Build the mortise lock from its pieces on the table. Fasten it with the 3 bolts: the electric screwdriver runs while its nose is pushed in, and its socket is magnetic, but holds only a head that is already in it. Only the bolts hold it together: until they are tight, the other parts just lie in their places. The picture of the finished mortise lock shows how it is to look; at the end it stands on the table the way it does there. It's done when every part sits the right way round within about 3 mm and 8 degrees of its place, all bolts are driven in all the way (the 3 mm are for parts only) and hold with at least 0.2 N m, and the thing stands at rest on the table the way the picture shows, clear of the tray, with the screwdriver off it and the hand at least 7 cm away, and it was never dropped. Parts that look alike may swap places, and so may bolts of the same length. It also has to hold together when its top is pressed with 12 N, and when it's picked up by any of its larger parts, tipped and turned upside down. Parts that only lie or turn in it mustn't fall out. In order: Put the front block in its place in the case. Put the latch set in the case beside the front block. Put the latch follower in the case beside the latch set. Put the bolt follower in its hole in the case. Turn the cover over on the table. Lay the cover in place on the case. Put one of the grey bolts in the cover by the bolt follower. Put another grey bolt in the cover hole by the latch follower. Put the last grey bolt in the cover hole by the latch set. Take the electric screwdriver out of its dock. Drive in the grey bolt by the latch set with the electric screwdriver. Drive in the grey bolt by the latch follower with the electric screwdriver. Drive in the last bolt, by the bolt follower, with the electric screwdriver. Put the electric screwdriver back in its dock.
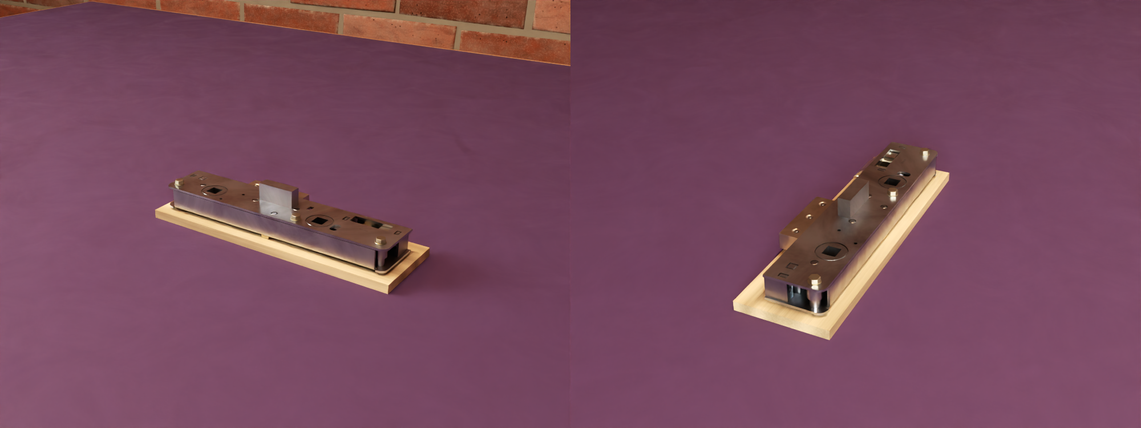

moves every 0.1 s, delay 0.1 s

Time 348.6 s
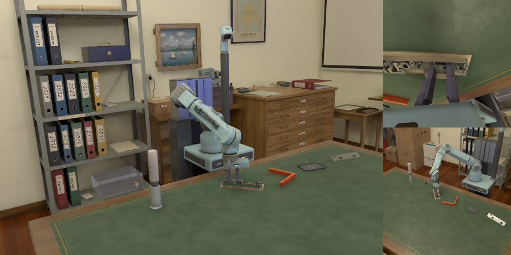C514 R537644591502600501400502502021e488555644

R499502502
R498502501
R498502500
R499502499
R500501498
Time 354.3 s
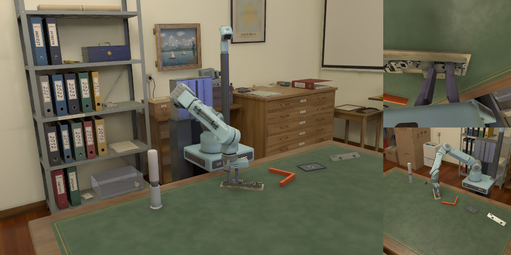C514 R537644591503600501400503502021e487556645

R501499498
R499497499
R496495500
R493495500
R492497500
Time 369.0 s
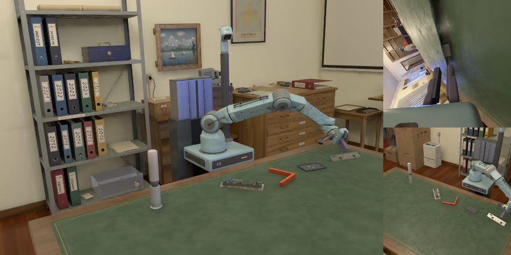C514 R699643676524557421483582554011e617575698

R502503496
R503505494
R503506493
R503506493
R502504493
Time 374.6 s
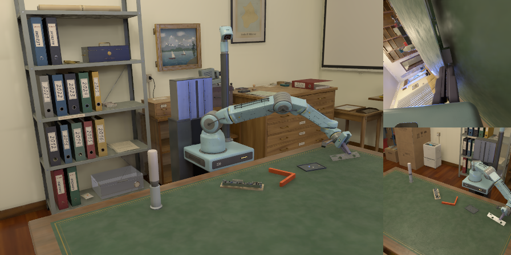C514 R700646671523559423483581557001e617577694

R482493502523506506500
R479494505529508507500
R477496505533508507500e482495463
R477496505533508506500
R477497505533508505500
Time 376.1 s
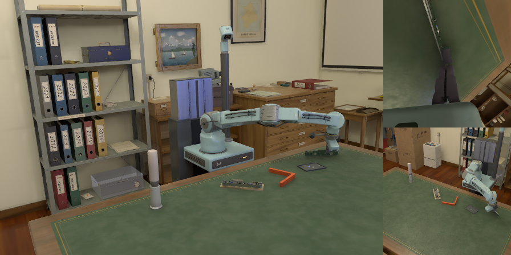C514 R675643677502593538504462592001e593585652

hold
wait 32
R500501500
R500502500
R500502500
hold
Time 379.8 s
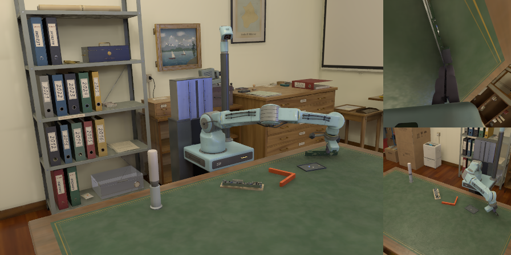C514 R675644677502593538504462592001e593585652

R500501500
hold
R500502500
hold
R500500500
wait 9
R500500500500500500514
R500500500500500500503
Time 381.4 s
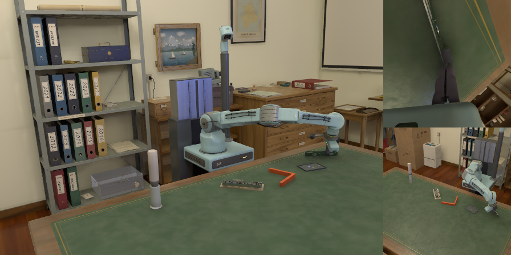C514 R675644677502592538504462592001e593585652

R500500500500500500505
hold
R500500500
hold
R500500500500500500506
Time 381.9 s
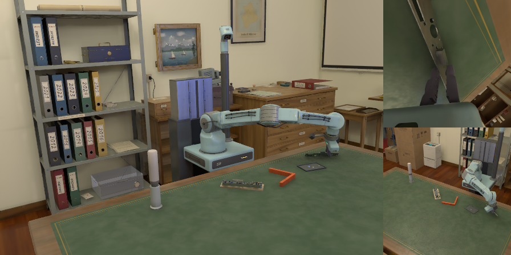C514 R675644677502593538504462592014e593585652

hold
hold
R500501500
R500502499499500501500
R500503498497500501500
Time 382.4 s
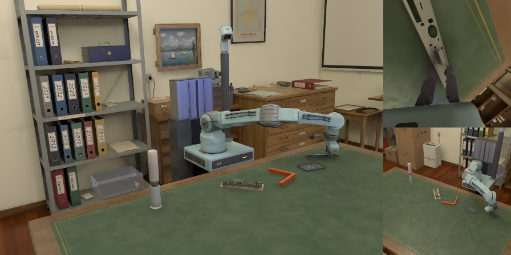C514 R675645677502593538504462592020e594585653

R500504499496500500500
R500504499496500500500
R500504498496500500500
R500503499496500500500
R500503499496500500500
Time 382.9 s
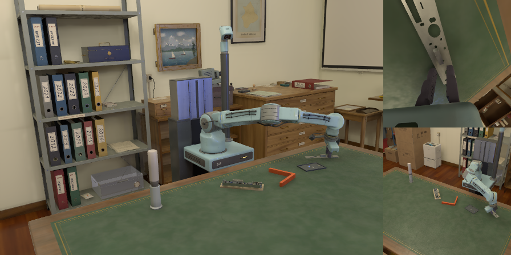C514 R675647676501595530505470595020e594584654

R500503499496500500500
R500502499497500500500
R500501499497500500500
R500501498497500500500
R500501498498500500500
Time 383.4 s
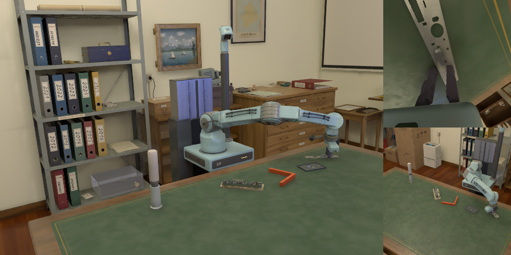C514 R675648676501597525505475597020e595582655

R500500498
R500500498
R500500498
hold
R500500499
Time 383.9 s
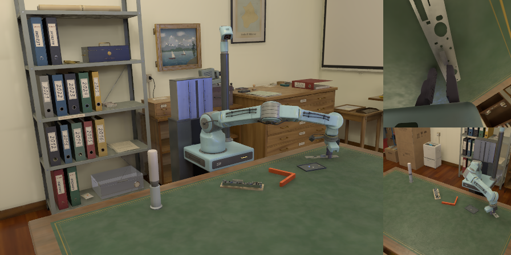C514 R675648675501597523505476597020e595582655

hold
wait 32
R500499500
R500497500
R500495500
R499492500
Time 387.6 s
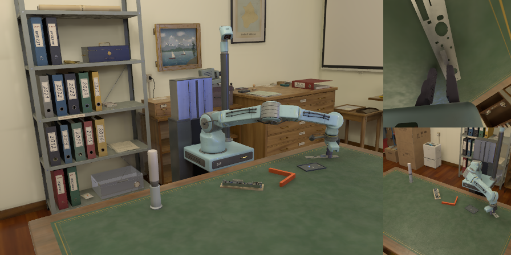C514 R675647674501597524505476597020e594581655

R499489501
R500487501499499500500
R500487500499496500500
R498489500499492500500
R496493500498486500513
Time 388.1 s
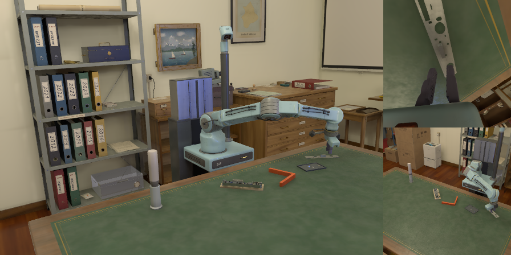C514 R674640675500597522498478597020e594577656

R495496500497478500500e502497504
R494498500496472499500
R493500500496469499500
R492500500496468498500
R492500500496467497500e497494500
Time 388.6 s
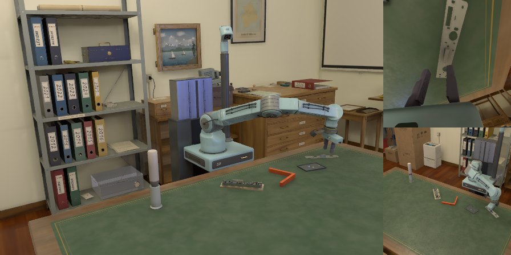C514 R671639675492599513449485585033e595574658

R493500499496467497500
R494500500496467497500
R494500500497467496500
R493500500498467496500e492496493
R494501499499469496500
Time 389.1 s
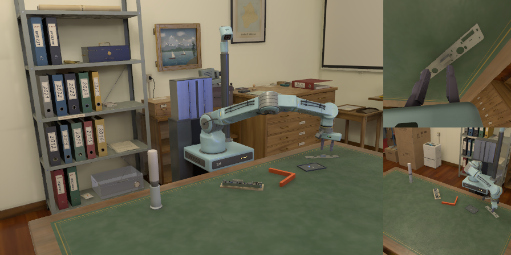C514 R667639675494600503408494538033e592570657

R495503500499471496500
R495505501499477497500
R497506501499484498500
R499507500500491498500
R499507500500496499500
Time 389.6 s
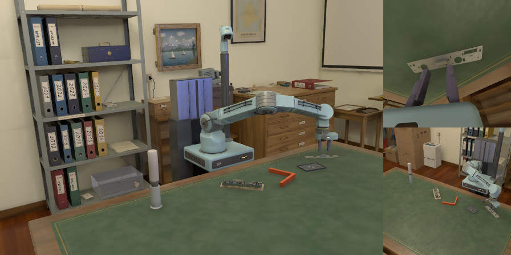C514 R665643675500600500400500500033e589570655

R499505500
hold
hold
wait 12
R500501500
R500503500
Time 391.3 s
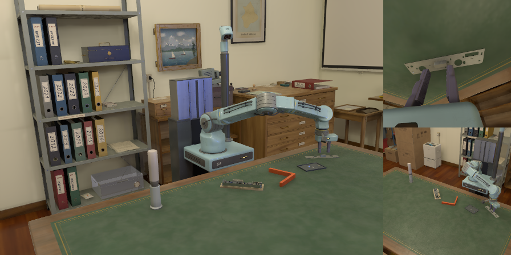C514 R665644675499600500400499500033e589571654

R500506501
R500509501e501508497
R500510500
R500509499
R501507500
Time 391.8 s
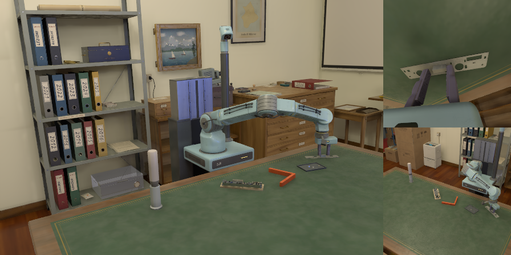C514 R665648675499600500400499500033e590574653

R500505500
R500502500
hold
R500501500500500500487
hold
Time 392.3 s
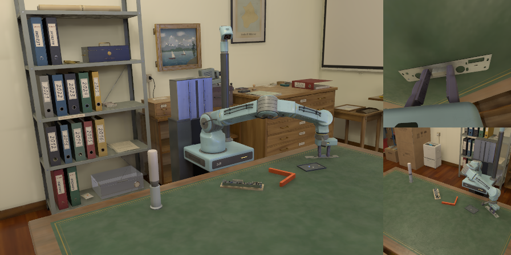C514 R665649675499600500400499500026e590575653

R500500500
hold
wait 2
R500500500500500500490
hold
hold
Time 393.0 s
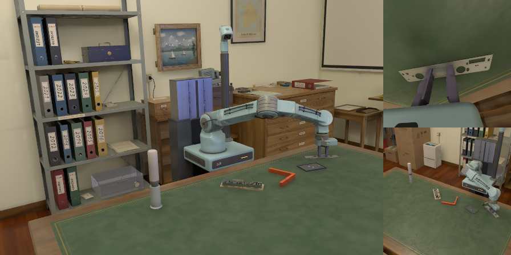C514 R665649675499600500400499500025e590575653

hold
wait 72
R500499500
R500497500
R500493500
R499488500
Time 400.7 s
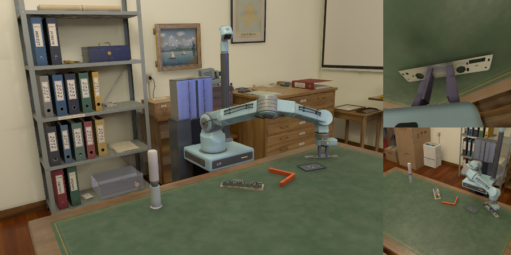C514 R665647675499600500400499500025e590574654

R495483497500504500500
R489482492500510500500
R480484485500517500500e478488488
R471488478500524500500
R465492472500530500500
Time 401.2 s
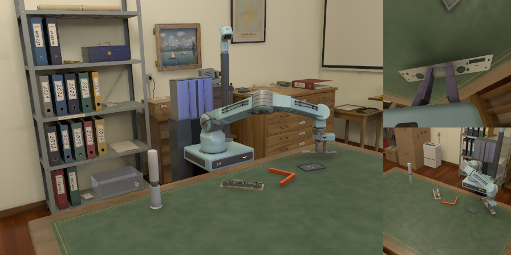C514 R654639667500600500405500531025e580567649

R462495470500533500500e461489480
R460496469501535500500
R460497468501535500500
R459496469500535500500e459490487
R459496470500535501500
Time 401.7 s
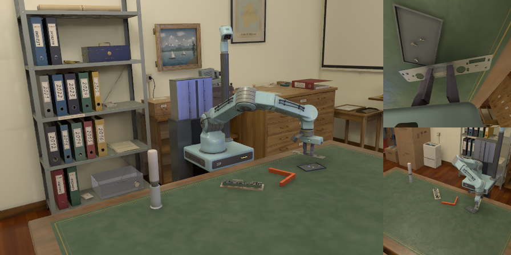C514 R632637650500600500444500583025e558561640

R459495470500535501500e459491491
R458495469500535500500
R459495469500535500500
R460496469500535501500e462493498
R460498469500535501500
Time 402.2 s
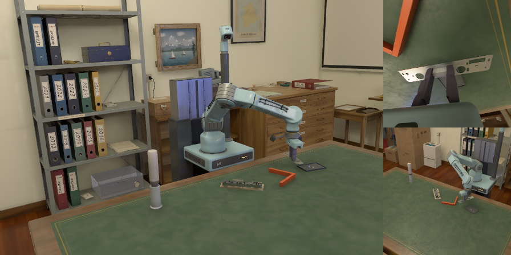C514 R612635635500600500502500600025e535556637

R459500468500535500500
R459500469500535500500e464497501
R460500470500534500500
R460501469500535500500
R461501470500534500500e471499503
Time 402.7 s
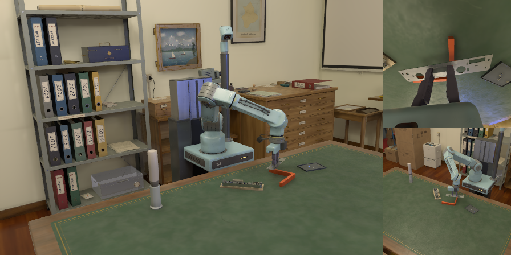C514 R589635618500600501564500577025e516554638

R459502469500535500500
R460501469500535500500e474501504
R461500469500534500500
R458501469500535501500e477502504
R459501470500534500500
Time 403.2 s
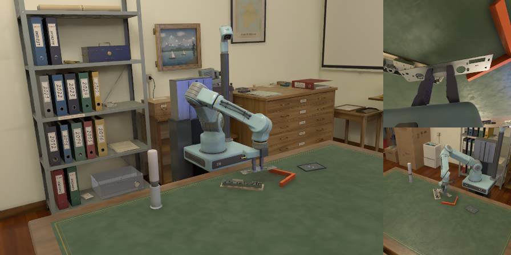C514 R564636599500600501599500513025e502554640

R462503472500532500500
R469505476500527500500
R478507483500519500500e491507499
R485508489500512501500
R493507495499506501500
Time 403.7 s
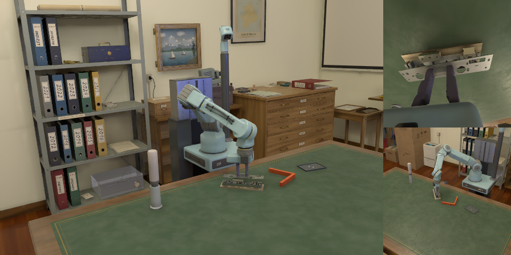C514 R551639589500600501597500475025e495557640

R499505499
hold
hold
hold
R500500500
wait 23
R500501500
R500503499
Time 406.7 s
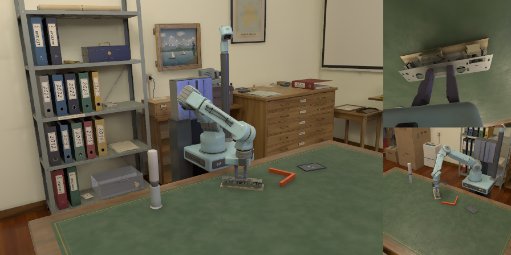C514 R551640589500600500597500474025e495558640

R500505499
R500505500500499500500
R500505501
R500504500
R500503500
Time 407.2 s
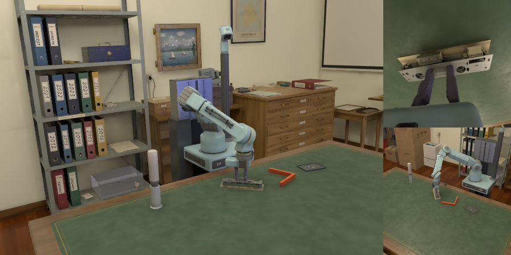C514 R551643589500600500597500475025e495559639

hold
R499501500
R499501499
hold
R501501499
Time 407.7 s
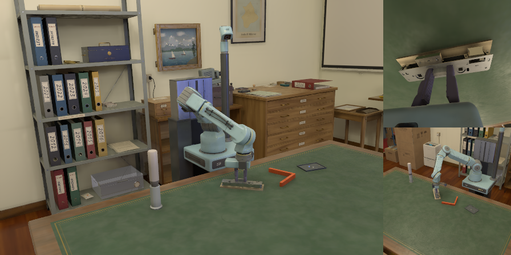C514 R551644589500600500597500475025e495559639

R501502500500500500500
hold
R500502501
hold
R499502501
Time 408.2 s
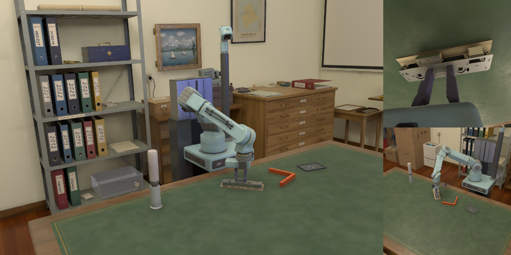C514 R551644589500600500597500475025e495559639

R499502500
hold
R500502499
R501503498
hold
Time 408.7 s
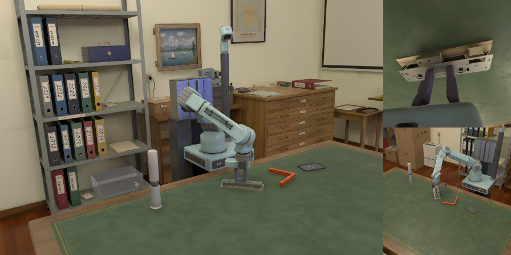C514 R551644589501600500597499474025e495560639

R501503500
hold
R501503501
R500503501
hold
R500502500
hold
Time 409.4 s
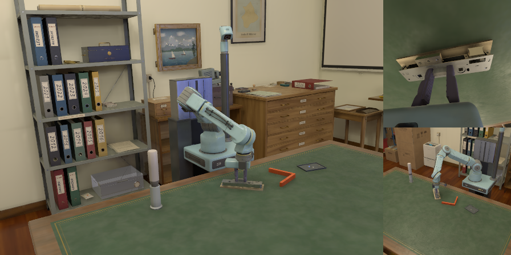C514 R551644589500600500597500475025e495559639

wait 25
R500501500
R500500500501500501500
Re500503498
R500501499
hold
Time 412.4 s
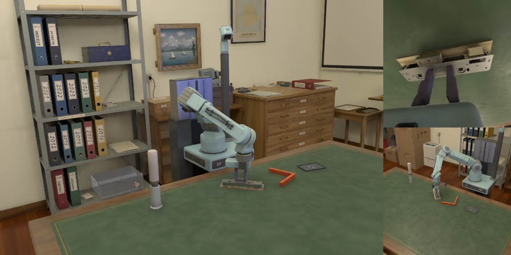C514 R551644589500600501597501475025e495560638

R501501500
hold
R501501501
hold
R501501501
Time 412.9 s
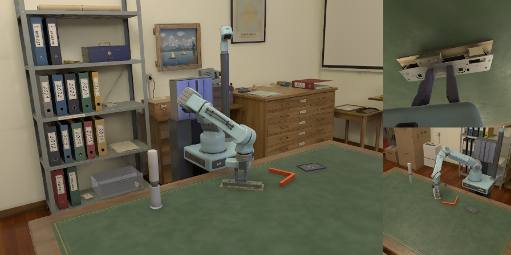C514 R551644589499600500597501474025e495560638

R500501501
R499501501
R499501500
R499501499
R500502499
R501502499
R502502500
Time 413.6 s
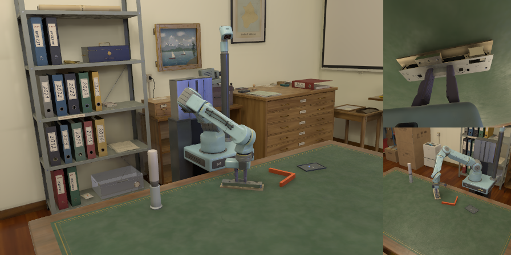C514 R551644589500600501597501474025e495560638

hold
R501502501
R500502502
R500502501
R500502500
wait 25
R500502500500500500514
R500502500500500500507
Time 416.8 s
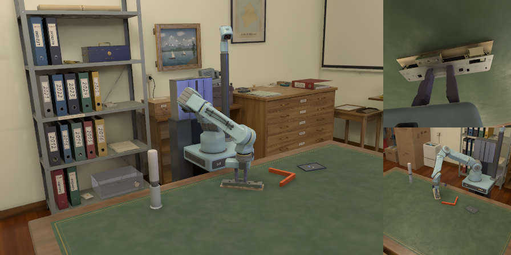C514 R551644589499600500597501475025e495560639

hold
hold
R500501500
R501499499
R502498499
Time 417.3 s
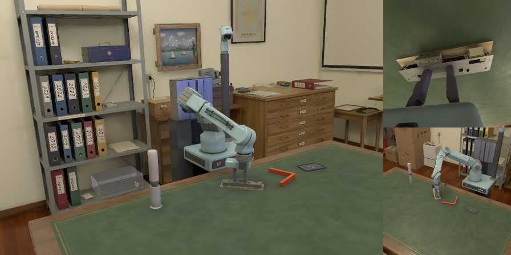C514 R551644589499600500597501475032e496560638

hold
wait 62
R500499500
R500497500
R500494500
R500491500
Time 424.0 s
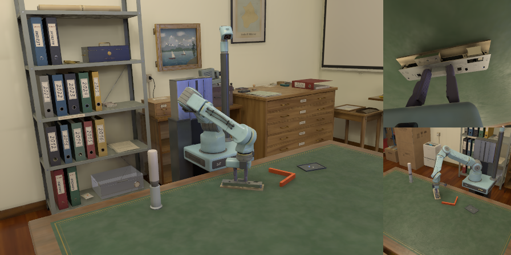C514 R551643589499600500597501475032e496559639

R501489501
R505488503501499500500
R513488506504499499500
R523490511507499498500e512502495
R533494516509498498479
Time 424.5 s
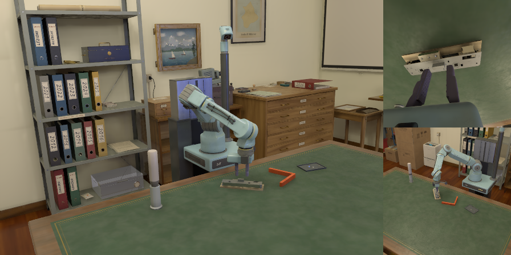C514 R557636592501600506597501476032e499557639

R542497520512498498500
R547498522514498497500e529513487
R548498523514497497500
R547498523513497497500e531516488
R548498524513497497500
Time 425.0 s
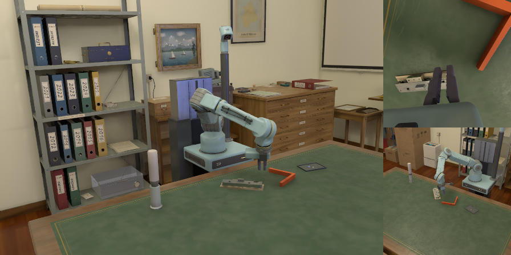C514 R580634602504596528598501480011e515563633

R546499523514498497500
R547499523514498497500e534520491
R546502522513498497500
R545503521513497498500
R545504521513497498500e540525496
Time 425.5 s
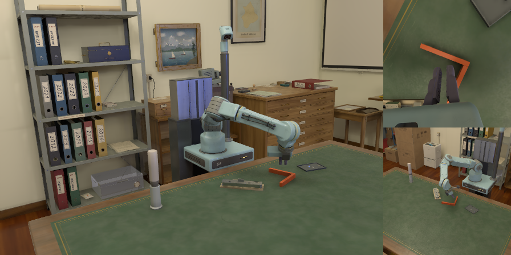C514 R608634616507584554599501486011e535573629

R546505522514498498500
R545505522514498498500
R546504522513498498500e544528505
R543505521512498498500
R538508518511498498500
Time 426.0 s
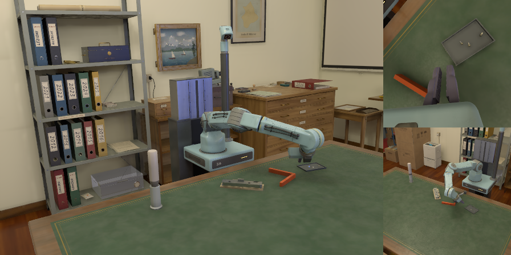C514 R630636627507569572599501490011e559588630

R530510514509498499500
R520512509506499499500
R511512505503500499500
R504509502
R501506501
